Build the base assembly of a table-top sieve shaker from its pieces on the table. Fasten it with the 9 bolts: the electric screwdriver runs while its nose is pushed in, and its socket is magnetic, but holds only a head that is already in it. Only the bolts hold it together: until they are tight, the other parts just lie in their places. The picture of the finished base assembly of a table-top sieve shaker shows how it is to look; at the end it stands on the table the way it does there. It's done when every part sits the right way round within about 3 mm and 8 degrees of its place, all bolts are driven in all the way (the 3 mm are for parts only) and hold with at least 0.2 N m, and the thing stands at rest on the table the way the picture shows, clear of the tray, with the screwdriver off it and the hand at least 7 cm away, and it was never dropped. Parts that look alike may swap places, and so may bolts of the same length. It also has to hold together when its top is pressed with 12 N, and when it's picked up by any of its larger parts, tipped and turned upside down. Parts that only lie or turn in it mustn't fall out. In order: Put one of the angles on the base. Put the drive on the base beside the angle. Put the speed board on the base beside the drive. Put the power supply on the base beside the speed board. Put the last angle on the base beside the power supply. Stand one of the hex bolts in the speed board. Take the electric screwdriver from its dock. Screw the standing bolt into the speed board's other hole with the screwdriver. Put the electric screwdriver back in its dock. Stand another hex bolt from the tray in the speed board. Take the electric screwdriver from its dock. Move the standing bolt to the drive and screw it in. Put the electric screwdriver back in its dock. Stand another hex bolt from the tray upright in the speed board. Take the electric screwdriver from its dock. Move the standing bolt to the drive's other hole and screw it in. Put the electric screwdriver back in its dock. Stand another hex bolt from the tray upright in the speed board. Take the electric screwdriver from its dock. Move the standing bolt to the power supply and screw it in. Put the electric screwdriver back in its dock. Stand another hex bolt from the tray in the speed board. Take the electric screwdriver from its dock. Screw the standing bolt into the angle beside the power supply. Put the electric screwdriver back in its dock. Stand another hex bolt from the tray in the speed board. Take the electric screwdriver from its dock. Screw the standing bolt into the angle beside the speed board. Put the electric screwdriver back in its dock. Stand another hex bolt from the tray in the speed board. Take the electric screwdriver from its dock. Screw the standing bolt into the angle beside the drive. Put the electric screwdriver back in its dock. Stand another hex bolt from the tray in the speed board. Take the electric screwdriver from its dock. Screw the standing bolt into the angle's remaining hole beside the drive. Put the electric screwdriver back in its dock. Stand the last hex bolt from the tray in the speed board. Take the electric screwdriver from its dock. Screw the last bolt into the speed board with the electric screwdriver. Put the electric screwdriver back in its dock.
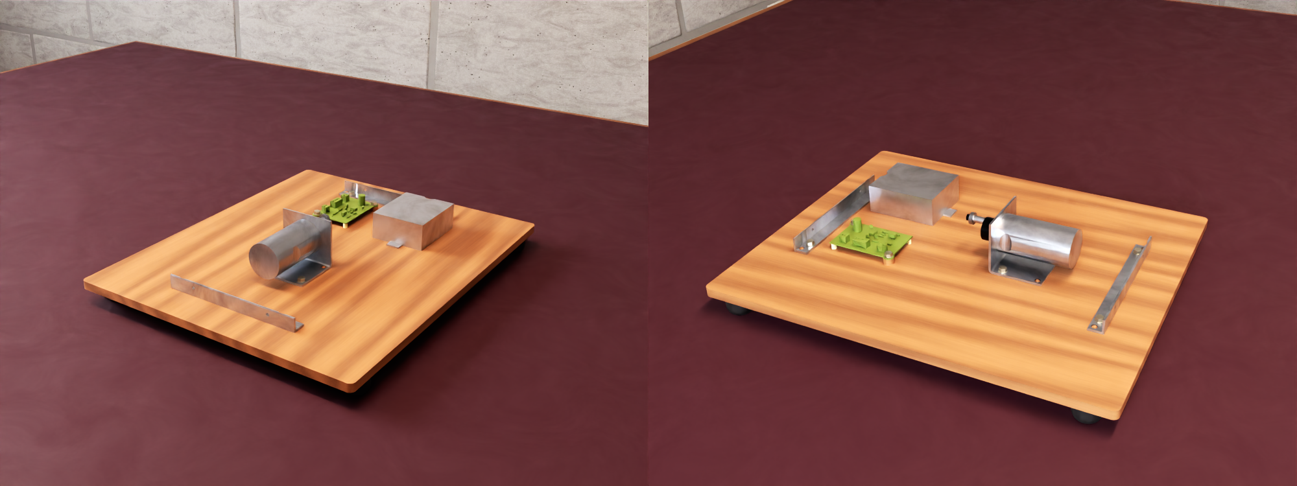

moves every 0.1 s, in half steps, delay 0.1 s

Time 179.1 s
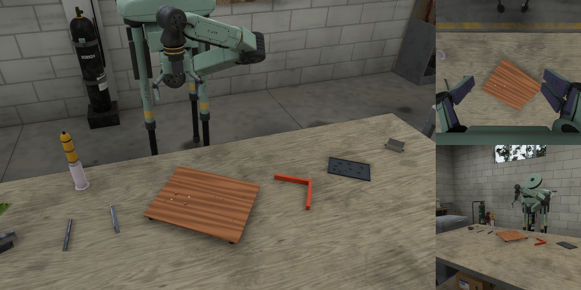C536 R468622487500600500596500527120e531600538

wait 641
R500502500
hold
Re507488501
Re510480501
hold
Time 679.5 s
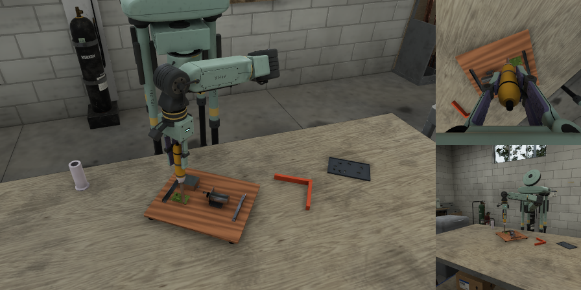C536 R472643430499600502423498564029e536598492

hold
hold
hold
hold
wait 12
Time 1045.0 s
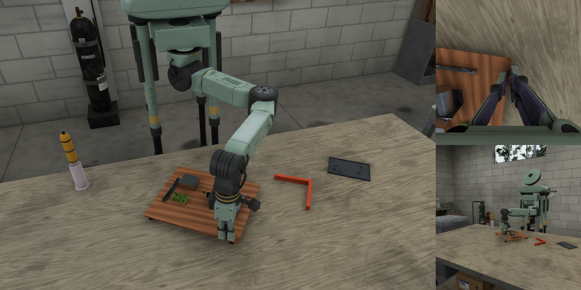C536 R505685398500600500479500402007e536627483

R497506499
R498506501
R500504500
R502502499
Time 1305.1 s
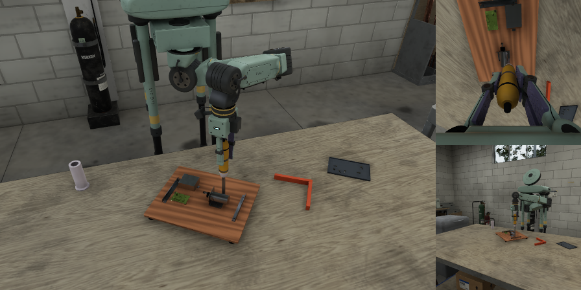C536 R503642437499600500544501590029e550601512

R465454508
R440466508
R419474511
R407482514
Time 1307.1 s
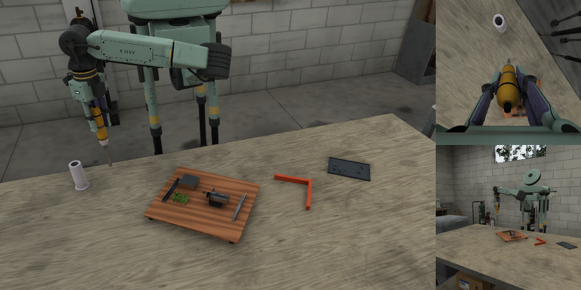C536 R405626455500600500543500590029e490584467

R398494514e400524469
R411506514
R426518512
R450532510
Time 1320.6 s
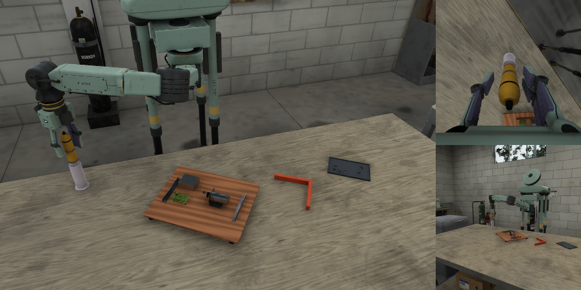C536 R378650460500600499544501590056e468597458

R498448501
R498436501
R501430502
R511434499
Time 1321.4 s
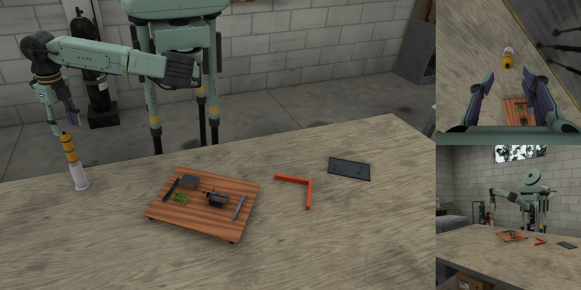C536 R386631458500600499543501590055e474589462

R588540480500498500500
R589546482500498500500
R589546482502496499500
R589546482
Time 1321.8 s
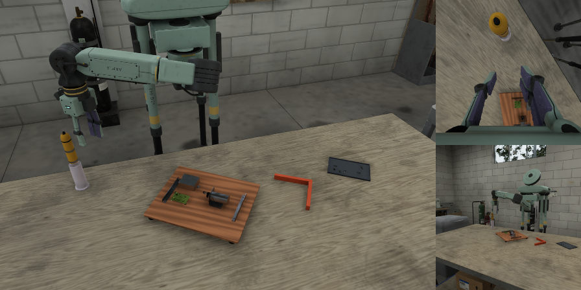C536 R405641454499600499541501591047e494595463

R588546480
R591544478502498499500
R590542476502496499500
R591546478
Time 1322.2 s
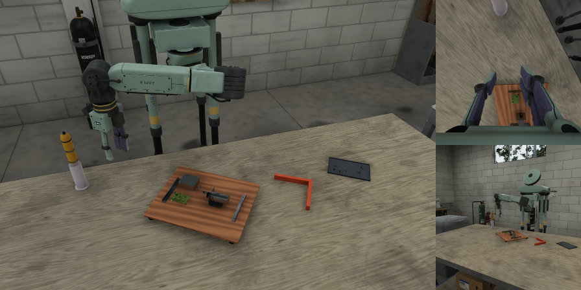C536 R427652448499600500539500592047e513602468

R591548478499498498500
R591550478499496498500
R588548480
R588544477502498499500
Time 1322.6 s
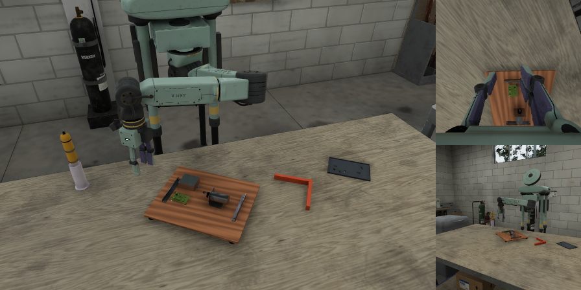C536 R447662443499600500537500593047e528610477

R589542475
R589546475499496498500
R582548479
R570546481500498500500e534534536
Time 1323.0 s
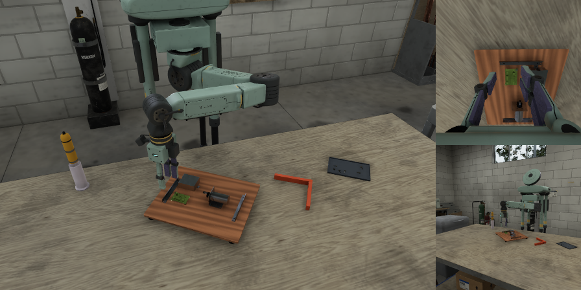C536 R465673438500600500536500593047e539617487

R554542486
R536536491
R520524495
R508512498
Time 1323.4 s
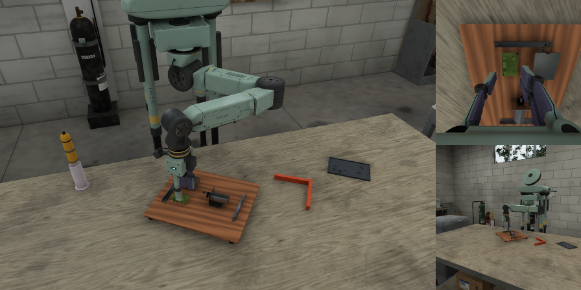C536 R472679436499600500535500594047e543622492

hold
hold
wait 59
R501502502
R501506502
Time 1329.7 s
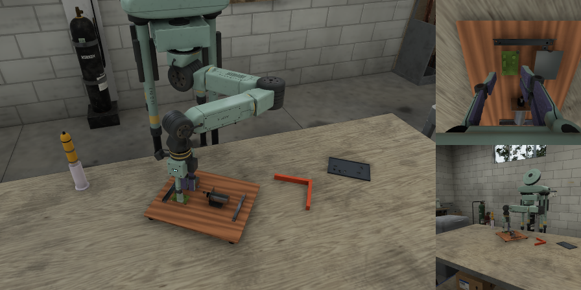C536 R472679436499600500535500594047e543622492

R499512503
R499516503500498500500
R501516502
R503512501
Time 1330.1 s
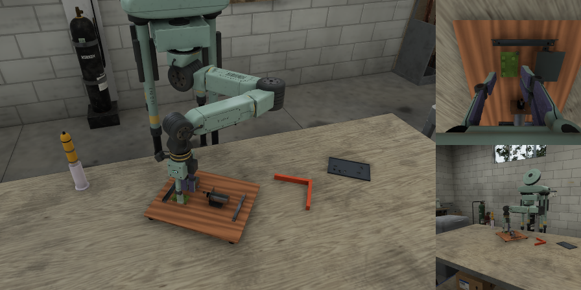C536 R472682436500600500535500594047e543624492

R503510501
R501512502
R500510500
R500508500
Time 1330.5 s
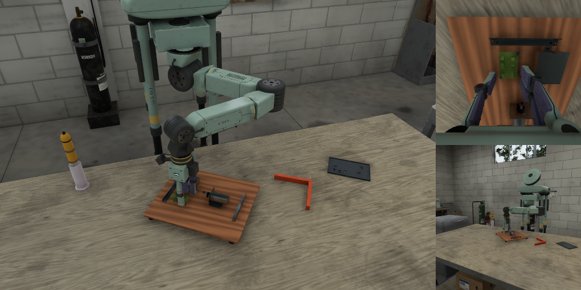C536 R473685437499600500534500594047e544625493

R500506500
hold
hold
R500500500500500500460
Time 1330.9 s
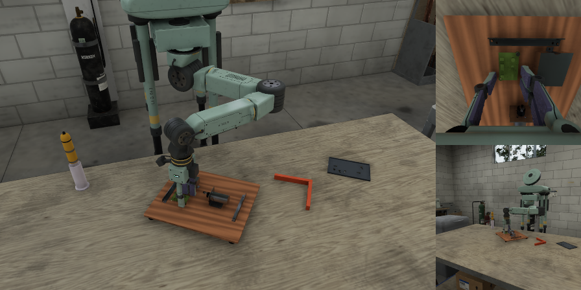C536 R473686437499600500534500594047e544625493

R500500500500500500460
R500500500500500500460
R500500500500500500460
R500500500500500500490
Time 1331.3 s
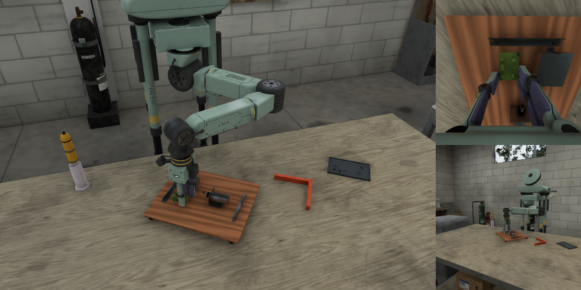C536 R472686437499600500535500594037e544625493

R500500500500500500490
R500500500500500500490
hold
hold
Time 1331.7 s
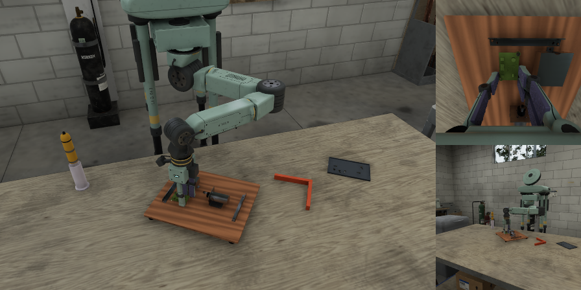C536 R472686437499600500535500594037e544625493

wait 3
R500500500500500500515
R500500500500500500510
hold
hold
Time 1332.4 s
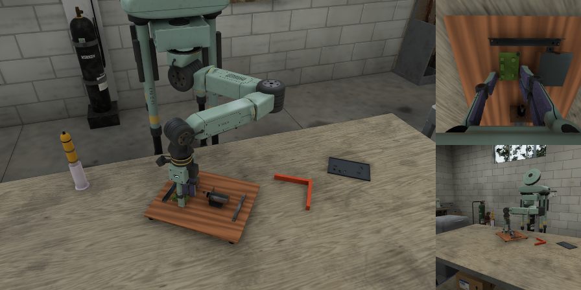C536 R472686437499600500535500594047e544625493

hold
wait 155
R500498500
R500496500
R500492500
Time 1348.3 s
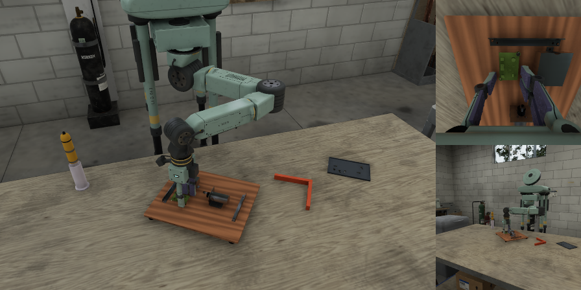C536 R472685437499600500535500594047e544625493

R500486500
R503476501500498500500
R511466503500492500500
R523462508500486500465
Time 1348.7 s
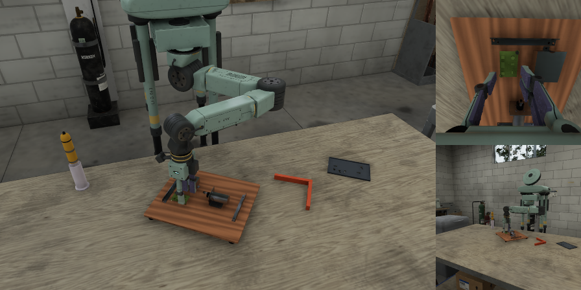C536 R474679437499600500531500595047e544622493

R540464514500478500500
R556470519500472500500
R576480524500466500500
R587490529500466500500e535504574
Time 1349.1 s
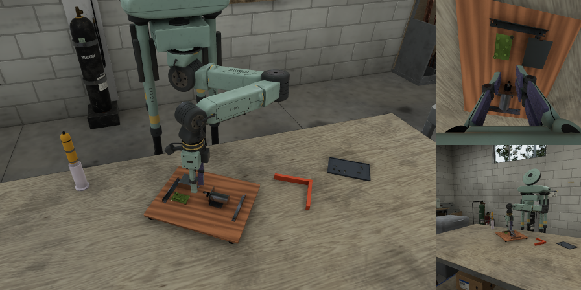C536 R485674441499600499512501599019e550619504

R596496531502464499500
R598500532502464499500
R599500533500464500500
R599500533500464500500
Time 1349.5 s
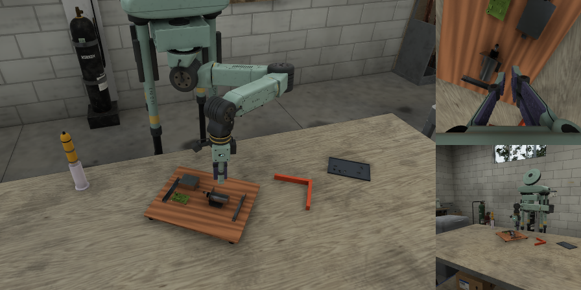C536 R507673447499600499485500599012e557620522

R597500533502462499500
R597500533502462499500
R597498533500464500500
R600496535500464500500
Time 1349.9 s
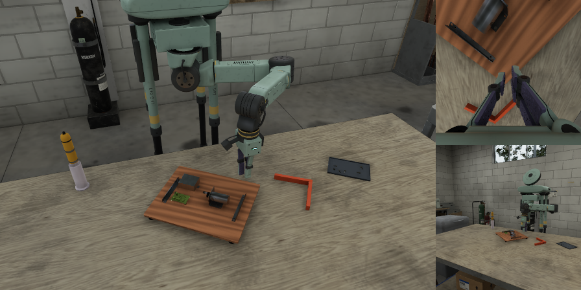C536 R528673454499600500458500591012e559620539

R596498535502464499500
R592500533501464497500e498504549
R597502533501464497500
R598502532500466500500
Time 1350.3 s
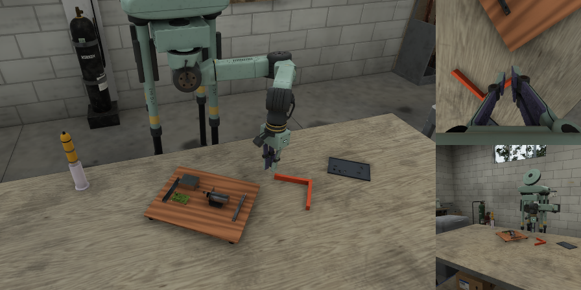C536 R549673461499600500435500576012e559621551

R602500530500464500500
R599500529502464499500
R600498531501464497500
R599498533499464498500
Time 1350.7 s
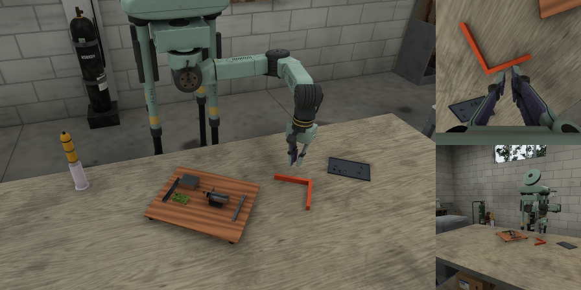C536 R571673467499600500417499556012e559620556

R598498534499464498500
R597498533501464497500
R600498531502462499500
R596498528500464500500
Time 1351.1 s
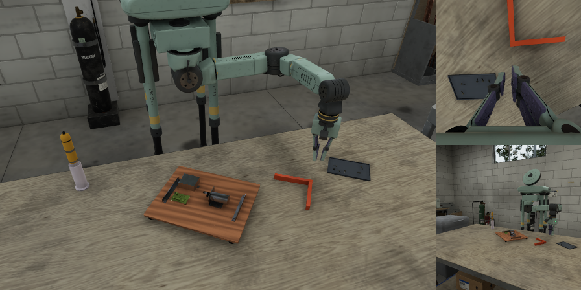C536 R596672475499600500404499527012e558620557

R596500528499464498500
R597502530501464497500
R597502530501466497500
R597508530501468497500
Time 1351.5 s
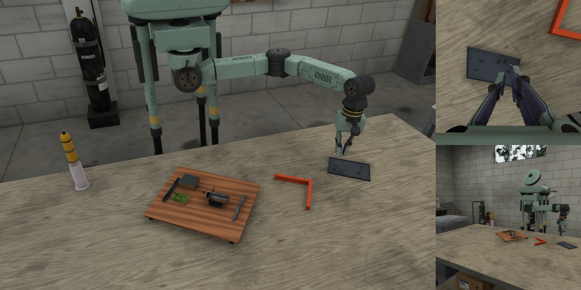C536 R615673481499600500400499504012e559619551

R585522523501472497500
R569536516501478497500
R549546509501486497500
R528548505501492497500
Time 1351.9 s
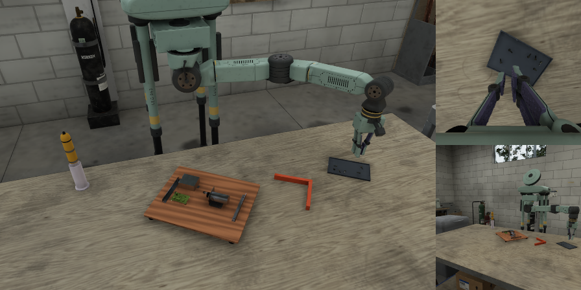C536 R630680485499600500401499487012e559623540

R514540501
R506528499
R501514497
hold
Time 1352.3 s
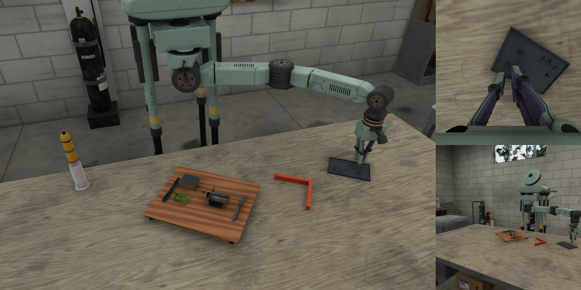C536 R632686485499600500401499485012e559626539

hold
hold
hold
hold
hold
hold
R500500500
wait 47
R501502497
R502506495
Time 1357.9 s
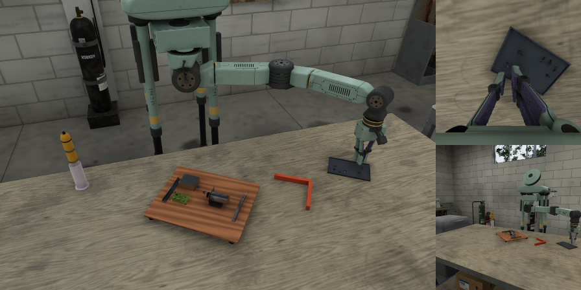C536 R632686485500600500401500485012e559626539

R501510493500498500500
R502512492
R502512492500498500500
R502512495
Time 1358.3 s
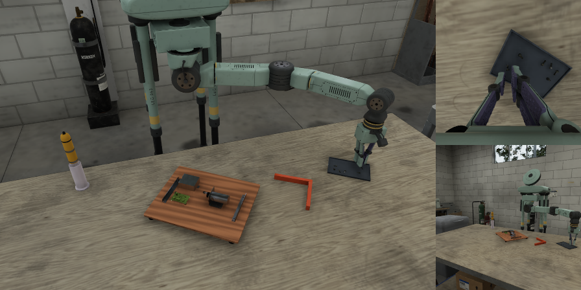C536 R632688483500600500401500484012e559627536

R502510499
R500508500
R500508500
R498508501
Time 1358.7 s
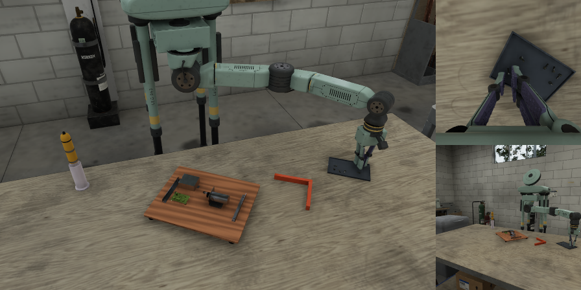C536 R632690483500600500401500484012e559628536

hold
R500502500
hold
R500500500500500500496
